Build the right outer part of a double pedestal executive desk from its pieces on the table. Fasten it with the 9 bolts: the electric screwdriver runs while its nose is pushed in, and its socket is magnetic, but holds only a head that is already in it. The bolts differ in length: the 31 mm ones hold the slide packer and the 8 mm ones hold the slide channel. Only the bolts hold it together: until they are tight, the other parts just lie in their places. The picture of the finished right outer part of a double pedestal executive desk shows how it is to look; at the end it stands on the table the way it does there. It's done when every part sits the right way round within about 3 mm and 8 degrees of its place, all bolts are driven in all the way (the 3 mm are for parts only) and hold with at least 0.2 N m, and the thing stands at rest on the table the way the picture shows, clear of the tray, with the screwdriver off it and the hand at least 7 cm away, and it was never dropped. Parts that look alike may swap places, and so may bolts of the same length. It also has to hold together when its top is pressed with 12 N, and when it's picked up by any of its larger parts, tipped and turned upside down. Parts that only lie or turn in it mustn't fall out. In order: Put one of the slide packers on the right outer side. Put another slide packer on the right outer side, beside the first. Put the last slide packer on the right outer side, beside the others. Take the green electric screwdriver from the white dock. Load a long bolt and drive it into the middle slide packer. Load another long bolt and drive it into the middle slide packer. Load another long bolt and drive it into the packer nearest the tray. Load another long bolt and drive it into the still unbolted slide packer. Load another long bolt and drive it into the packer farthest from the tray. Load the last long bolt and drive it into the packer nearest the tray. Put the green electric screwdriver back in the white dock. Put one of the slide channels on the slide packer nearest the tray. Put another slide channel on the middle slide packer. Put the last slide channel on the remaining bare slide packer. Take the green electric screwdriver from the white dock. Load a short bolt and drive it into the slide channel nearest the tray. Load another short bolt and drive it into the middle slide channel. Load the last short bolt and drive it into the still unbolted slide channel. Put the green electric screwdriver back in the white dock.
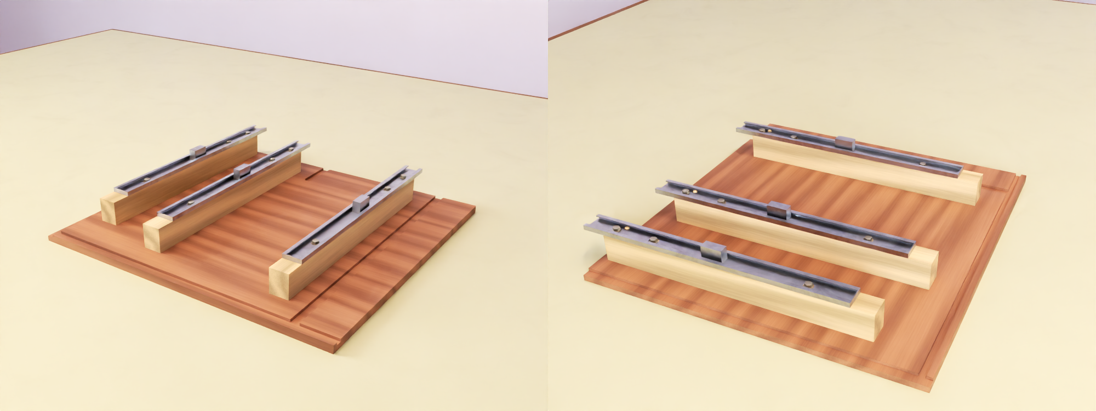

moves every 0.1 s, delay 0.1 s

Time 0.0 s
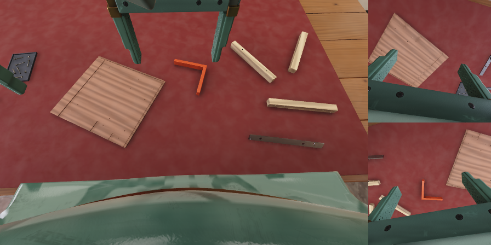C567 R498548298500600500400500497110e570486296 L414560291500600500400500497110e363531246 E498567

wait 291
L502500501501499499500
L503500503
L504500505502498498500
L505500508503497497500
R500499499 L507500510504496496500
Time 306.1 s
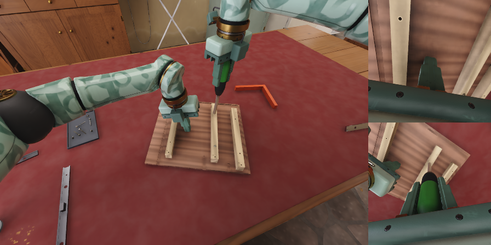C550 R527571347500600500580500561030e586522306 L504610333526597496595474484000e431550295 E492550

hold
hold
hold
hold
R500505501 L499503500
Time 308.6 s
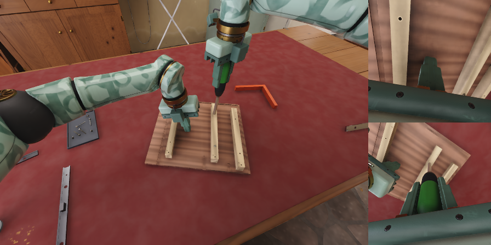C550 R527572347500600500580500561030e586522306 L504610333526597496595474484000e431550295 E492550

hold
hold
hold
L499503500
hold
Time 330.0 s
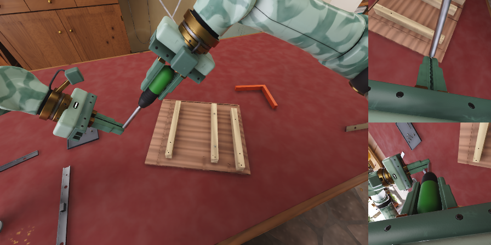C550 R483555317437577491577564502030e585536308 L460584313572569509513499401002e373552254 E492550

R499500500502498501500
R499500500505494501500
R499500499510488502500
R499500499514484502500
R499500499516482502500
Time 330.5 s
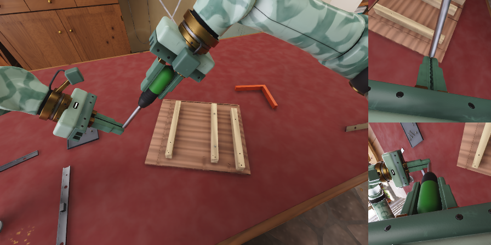C550 R483555317436577491575564518030e585536308 L460584313571569509513499401002e373552254 E492550

R499499499516482502500
R499499499515482502500
R499499499514483502500
R499500499514484502500
R499500499514483502500
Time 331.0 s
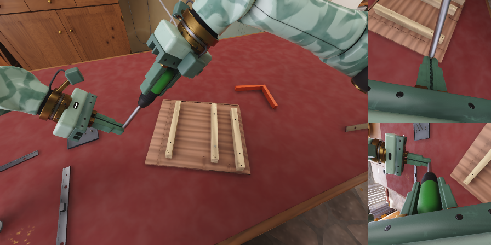C550 R483555317437577491560556557030e585535308 L460584313572569509513499401001e373552254 E492550

R500500499515482503500
R500500499515482503500
R500500499515482502500
R499499499514484502500
R500499499510488501500
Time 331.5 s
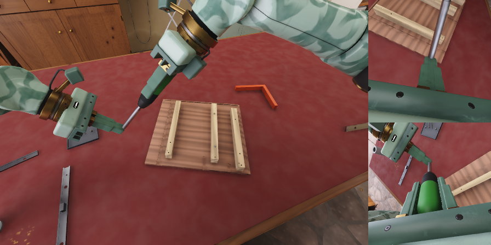C550 R482555317437577491534538586030e585534308 L460584313572569509513499401000e373552254 E492550

R500499500506493501500
L500499500
hold
hold
hold
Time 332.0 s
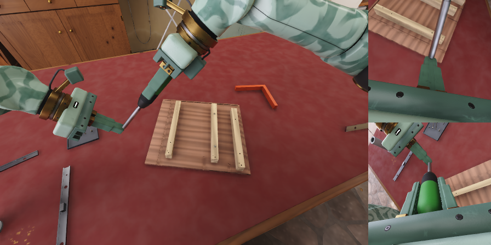C550 R482555317437577491526532591030e585534308 L460584314572569509513499401000e373552254 E492550

hold
hold
hold
hold
hold
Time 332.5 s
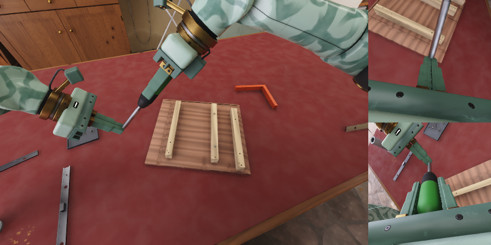C550 R482555317437577491526532591030e585534308 L460584314572569509513499401000e373552254 E492550

hold
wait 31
L501500499500500500514
hold
hold
hold
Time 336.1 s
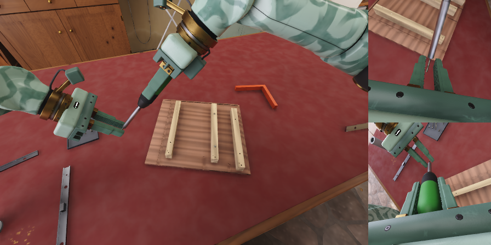C550 R482555317437577491526532591030e585534308 L460584314572569509513499401016e373552254 E492550

R501498499 L499499499
L497497499
R502497499 L494494499
R504494499 L490489499
R506491500500500499500 L488486498499499500484
R508490500499502497500 L490487499496497500500
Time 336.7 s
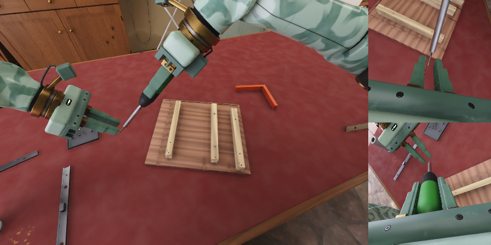C550 R483554317437577491526532591030e586534307 L457581313572569509513499401016e372551253 E492550

R509490500498504494500 L495491501491494500500
R508492501497508488500 L505497504485490499500
R506495501496511482500 L513503507481487499500
R504497500496514478500 L518507509478484500500
R504497500496516477500 L521509510477482500500
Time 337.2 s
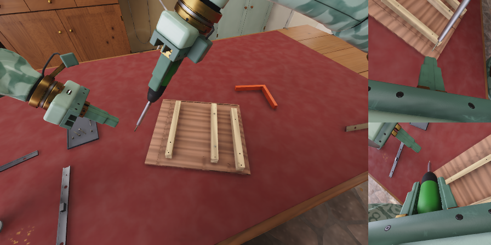C550 R487551317454589494544529585030e582524307 L458579316571570504530475408000e374550256 E492550

R504497500497517477500 L521510509476482501500
R504497499499517478500 L521510509476482501500
R503498499500515480500 L521509511477482501500
R503498499501513484500 L521508510477483502500
R503498500501509489500 L520508509478483503500e518499520
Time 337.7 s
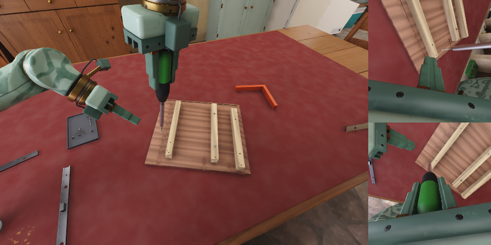C550 R489550317491600498575508566030e566507305 L470585321570571495556441442000e383552268 E492550

R502498500501505493500 L519508509480484503500
L518507509482485502500
R500499499500501499500 L515506507484487502500
L511505504488491502500
L507502502493495502500
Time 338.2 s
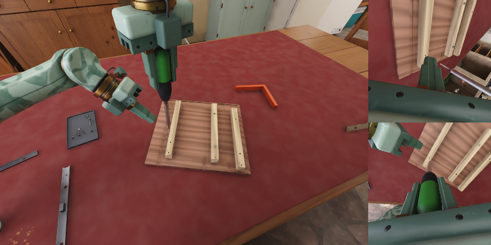C550 R490550317500600499580500560030e560503303 L479589326569572488570430483000e393553277 E492550

L503501500498497501500
L501500499500499500500
hold
hold
hold
hold
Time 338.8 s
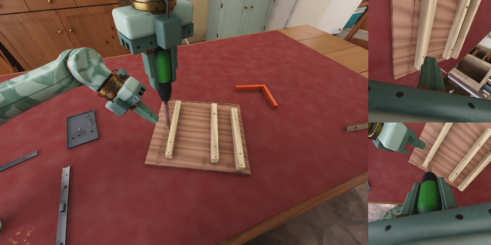C550 R490550317500600499580500560030e560503303 L480589326568572488571431488000e394553279 E492550

hold
hold
hold
hold
hold
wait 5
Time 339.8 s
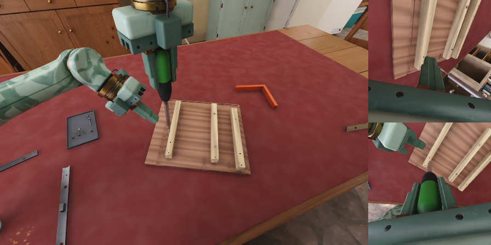C550 R490550317500600499580500560030e560503303 L480589326568572488571431488000e394553279 E492550

hold
hold
hold
hold
hold
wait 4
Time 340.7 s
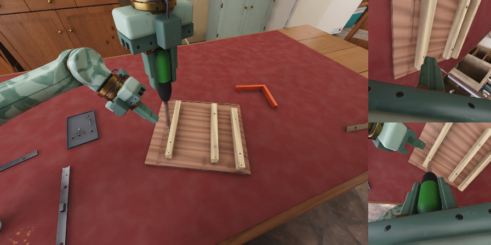C550 R490550317500600499580500560030e560503303 L480589326568572488571431488000e394553279 E492550

hold
hold
hold
hold
hold
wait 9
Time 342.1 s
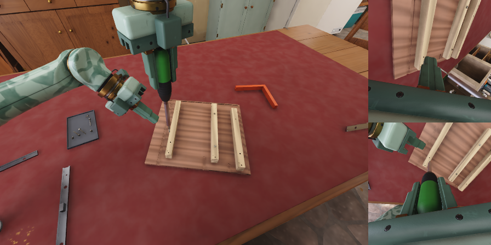C550 R490550317500600499580500560030e560503303 L480589326568572488571431488000e394553279 E492550

hold
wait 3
R500501498 L501503499
R500504498 L501508499
R501511499 L500518499
R501516500 L500527499
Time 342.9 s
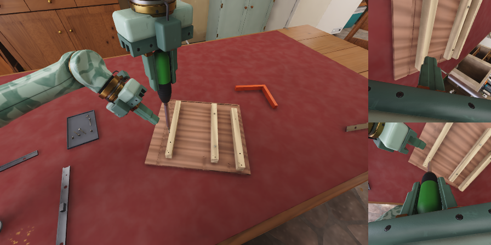C550 R490551317500600499580500560030e560504304 L480591326568572488571431488000e395554279 E492550

R500518499 L501531499
R499517499 L502529499
R500513499 L501523499
R500508499 L500517499
L500509500
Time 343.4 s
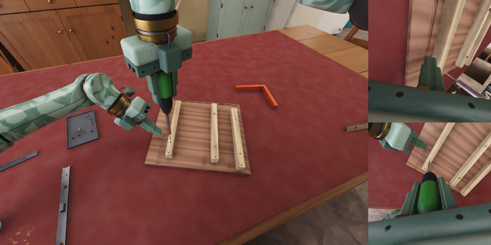C550 R490560317500600499580500560030e561509306 L481606326568572488571431488000e396561278 E492550

L500505500
hold
R500499499
R500499499
hold
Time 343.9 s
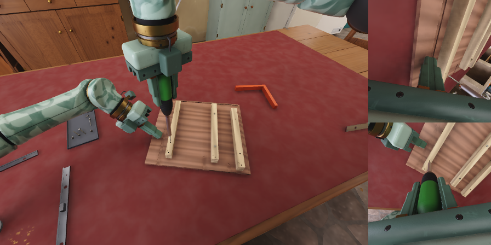C550 R490561317500600499580500560030e561509306 L481609326568572488571431488000e397562278 E492550

hold
hold
hold
hold
hold
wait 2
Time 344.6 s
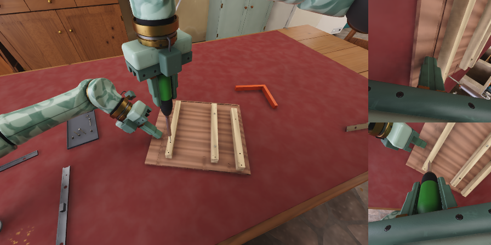C550 R490561317500600499580500560030e561509306 L481609326568572488571431488000e397562277 E492550

hold
hold
L500501499
L500502499
L500504499
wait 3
L501503499
hold
hold
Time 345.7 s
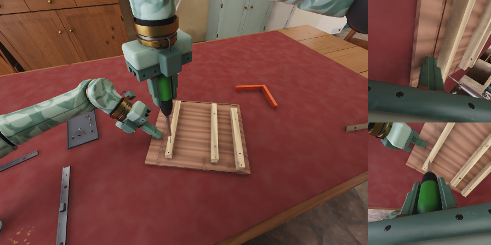C550 R490561317500600499580500560030e561510306 L481609326569572488571430488000e397563277 E492550

hold
hold
hold
hold
hold
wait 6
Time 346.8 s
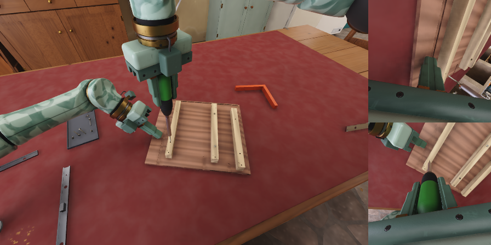C550 R490561317500600499580500560030e561509306 L481609326569572488571430488000e397563278 E492550

hold
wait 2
R500500499
R500502499
R500503499
R500504500
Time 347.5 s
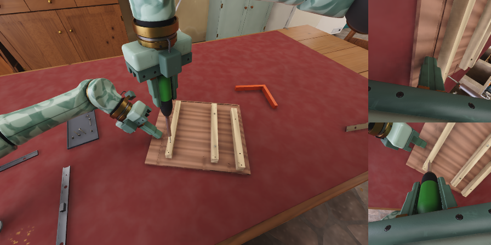C550 R490561317500600499580500560030e561510307 L481609326569572488571430488000e397563278 E492550

R500504500
R500504500
R500499500
hold
hold
